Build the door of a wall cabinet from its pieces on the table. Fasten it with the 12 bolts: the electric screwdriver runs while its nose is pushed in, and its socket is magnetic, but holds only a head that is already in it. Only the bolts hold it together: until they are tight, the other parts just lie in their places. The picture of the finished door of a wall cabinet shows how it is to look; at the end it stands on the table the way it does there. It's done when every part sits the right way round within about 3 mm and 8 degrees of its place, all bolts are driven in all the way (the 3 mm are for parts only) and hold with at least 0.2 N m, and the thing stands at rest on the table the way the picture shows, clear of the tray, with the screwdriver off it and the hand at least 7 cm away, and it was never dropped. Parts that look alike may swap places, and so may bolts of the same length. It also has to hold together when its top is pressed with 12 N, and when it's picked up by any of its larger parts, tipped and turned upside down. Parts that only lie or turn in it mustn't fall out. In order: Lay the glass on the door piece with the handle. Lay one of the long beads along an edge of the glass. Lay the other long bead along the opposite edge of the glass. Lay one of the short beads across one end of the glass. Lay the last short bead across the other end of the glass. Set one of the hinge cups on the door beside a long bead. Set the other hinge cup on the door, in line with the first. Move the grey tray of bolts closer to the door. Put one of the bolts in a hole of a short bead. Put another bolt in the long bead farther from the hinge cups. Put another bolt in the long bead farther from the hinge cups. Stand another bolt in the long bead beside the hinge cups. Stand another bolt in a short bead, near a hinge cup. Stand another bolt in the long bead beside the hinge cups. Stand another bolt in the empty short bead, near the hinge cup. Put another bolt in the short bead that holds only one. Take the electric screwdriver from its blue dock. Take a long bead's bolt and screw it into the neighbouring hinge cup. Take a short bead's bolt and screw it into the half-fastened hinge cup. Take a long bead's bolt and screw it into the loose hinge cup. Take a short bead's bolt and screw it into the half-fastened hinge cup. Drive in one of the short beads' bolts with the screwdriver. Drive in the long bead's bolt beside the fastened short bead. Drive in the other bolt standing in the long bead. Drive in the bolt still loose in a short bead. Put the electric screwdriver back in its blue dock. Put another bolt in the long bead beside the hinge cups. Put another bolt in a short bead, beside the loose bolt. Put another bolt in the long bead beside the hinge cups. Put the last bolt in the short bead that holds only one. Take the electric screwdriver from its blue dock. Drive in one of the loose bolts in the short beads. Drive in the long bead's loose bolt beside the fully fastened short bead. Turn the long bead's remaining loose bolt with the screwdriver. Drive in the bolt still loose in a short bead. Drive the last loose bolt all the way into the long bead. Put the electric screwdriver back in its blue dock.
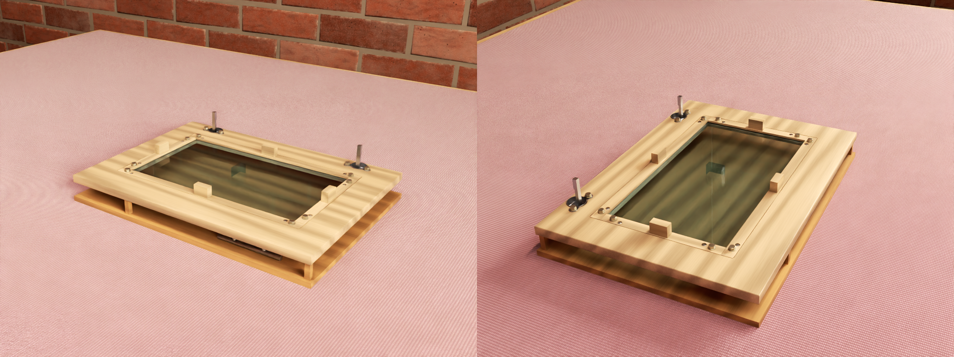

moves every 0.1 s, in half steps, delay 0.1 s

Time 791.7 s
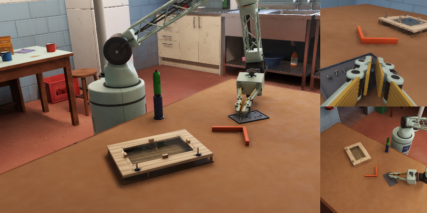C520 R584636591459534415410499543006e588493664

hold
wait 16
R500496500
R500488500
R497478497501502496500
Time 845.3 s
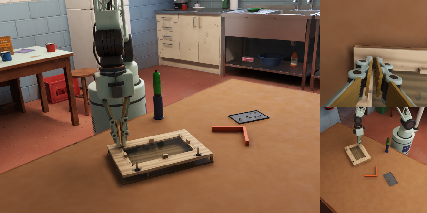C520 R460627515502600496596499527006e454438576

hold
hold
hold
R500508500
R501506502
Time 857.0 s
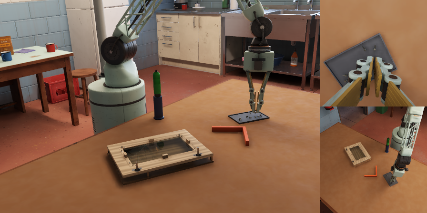C520 R599631588497599488596500472004e542449625

R502504514
R503506518
R503506516
R501506510
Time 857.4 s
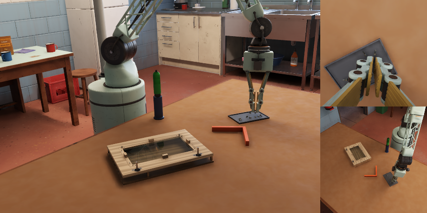C520 R600632591497599487596500472004e543449627

R499508504
R501508502
R500508500
R500506500
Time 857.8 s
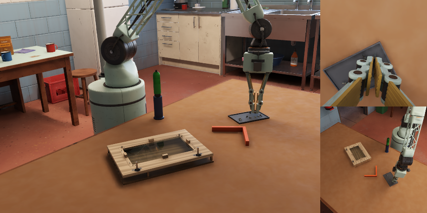C520 R600634592497599488596500472004e544450627

R500504500
R500504500
hold
hold
hold
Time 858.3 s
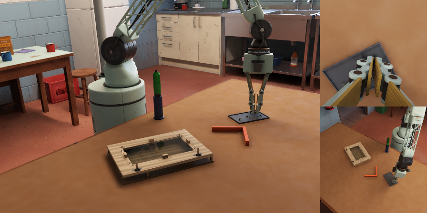C520 R600634592497599488596500472004e545450627

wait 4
R502502499
R503502497
R503500497
R501498498500500500504
hold
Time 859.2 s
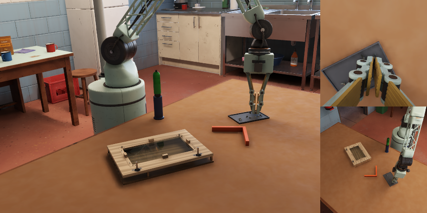C520 R600634592497599488596500472004e545450627

R499498498
R500498500
R500498500
R500498500
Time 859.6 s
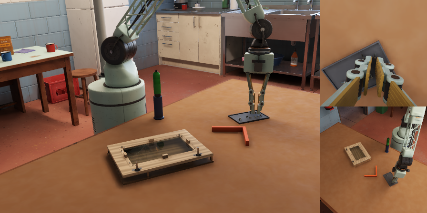C520 R600634591497599488596500472010e545450627

R502496499
R498492492
R496490485
R494490481
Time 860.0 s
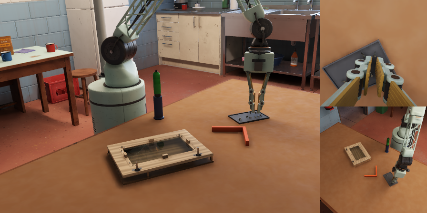C520 R600632590497599488596500472010e543449626

R496494485
R497496490
hold
hold
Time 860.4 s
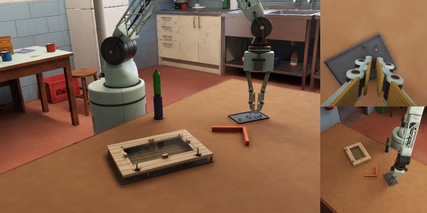C520 R599631588497599488596500472010e542449625

hold
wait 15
R499496502502500499500
R499490502504500501500
R500482500510500499500
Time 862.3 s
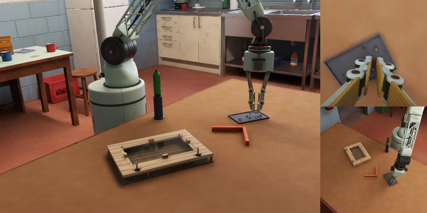C520 R599631588497599489596500472010e541448625

R500480500518498497500
R499480502528498496500
R501484504534498494500
R502486501538496493500
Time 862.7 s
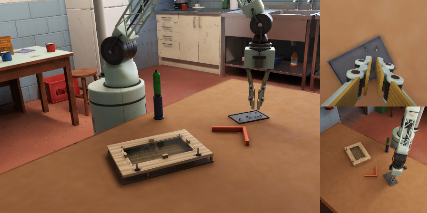C520 R599626589499600503596502473010e537447618

R502486501540496493500
R504488501540496493500
R502490501540498493500
R501492502540498493500
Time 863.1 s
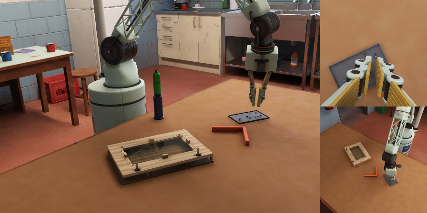C520 R600624589503597525597504476010e535450609

R501496502539498491500
R501498502539498491500
R500500500539498491500
R501502502539498491500
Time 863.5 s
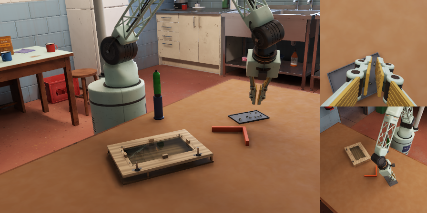C520 R600622590508585552598504479010e536460592

R501504504539498491500
R502508501539498491500
R502510501539498491500
R501512504538498489500
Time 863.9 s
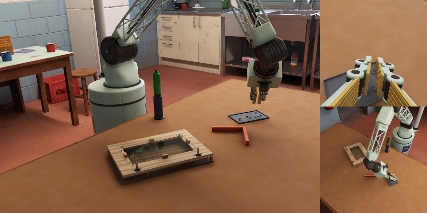C520 R601623590511571570598503482010e538469582

R501516504538498489500
R501520502539500491500
R502524499537500491500
R500528500529500492500
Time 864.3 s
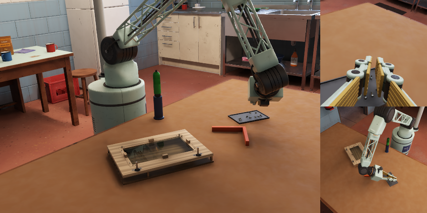C520 R601626591513550585599501484010e542486568

R502532501519500494500
R501528502
R501520502504502499500
R499508502502502499500
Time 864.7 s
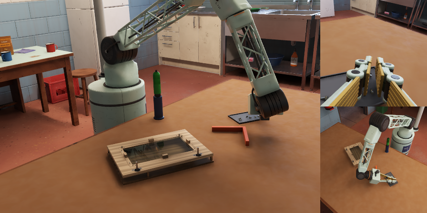C520 R601632591514537592599499485010e546501560

hold
hold
hold
hold
hold
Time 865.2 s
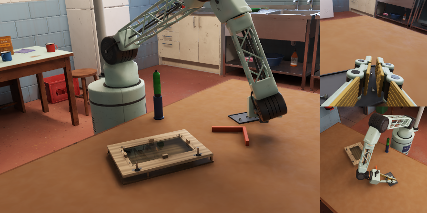C520 R601633591515536592599499484010e546502560

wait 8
R500502500
R498504499
R498510499
R496512499
R498512501
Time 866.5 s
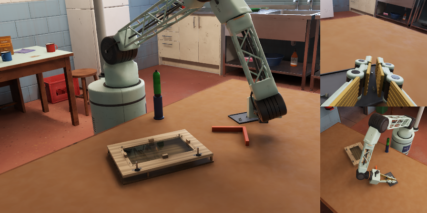C520 R601634591515536592599499484010e546503559

R498510501
R501510502
R500508500
hold
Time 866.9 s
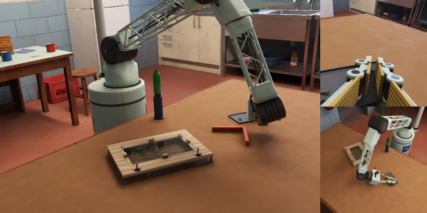C520 R601636591515536592599499484010e546504558

R502504499
hold
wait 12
R500502500
hold
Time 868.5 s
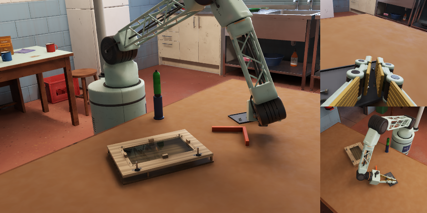C520 R601636591515536592599499484010e546504558

hold
hold
R500502500500500500495
R500502500500500500495
R500502500498500501495
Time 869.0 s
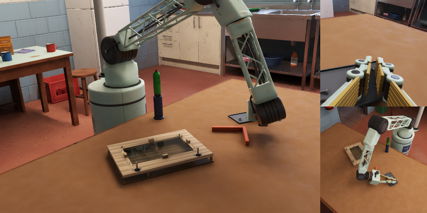C520 R601636591515535592599499484010e546505558

hold
hold
hold
hold
